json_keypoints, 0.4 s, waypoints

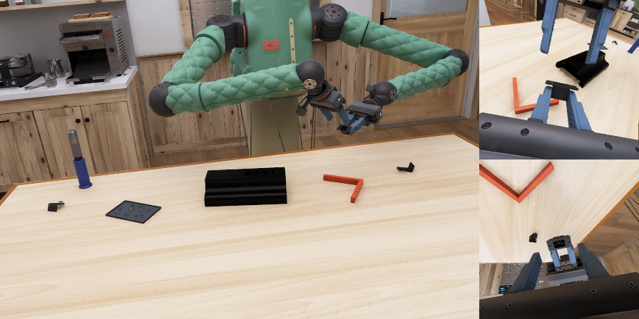R 697 66 214, -30 52 -80, -87 -50 0, 60. L 672 109 163, 46 -79 -40, -87 -50 0, 25. Base. Camera 1909 -368 635, -92 8 -39, 12 99 -8
{"right": {"points": [732.2, 3.0, 310.1, 731.3, 85.7, 214.3, 661.7, 45.9, 214.2]}, "left": {"points": [616.6, 204.3, 211.1, 652.0, 97.9, 162.5, 691.2, 120.6, 162.6]}, "base": [0.0, 0.0, 0.000]}

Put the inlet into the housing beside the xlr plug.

{"right": {"points": [732.5, 2.9, 310.7, 731.6, 85.5, 214.9, 662.0, 45.6, 214.7]}, "left": {"points": [616.5, 201.9, 211.9, 663.0, 101.7, 164.1, 680.3, 111.7, 164.1]}, "base": [0.0, -0.1, -0.001]}
